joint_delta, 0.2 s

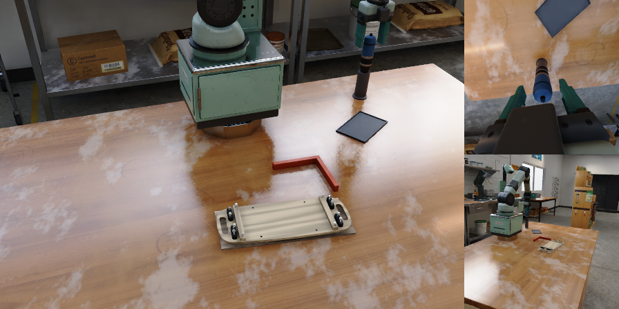R joints -79 40 19 101 -19 42 105, -21 463 957, 0 0 -100, 5 -100 0, 70. Camera 1178 -361 1541, -77 24 -59, 30 95 0

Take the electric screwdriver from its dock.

R490525487503490470509500
